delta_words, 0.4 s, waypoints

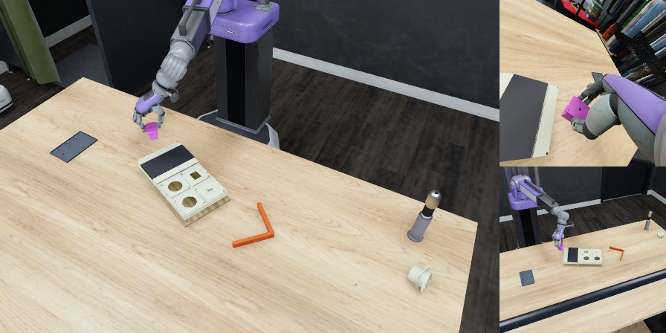R -331 878 1069, 3 100 0, -97 3 -24, 34, tips 16 24 121, 24 73 123, 7 74 122, -8 28 64, -17 31 57. Base. Camera 1021, 1 71 71, 100 -1 0

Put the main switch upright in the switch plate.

R right 114 down 6 near 106 tipnear 2 ccw 21 tipright 4 close 15t501519494i499490499m500491498r500500499l501500501 B500500500
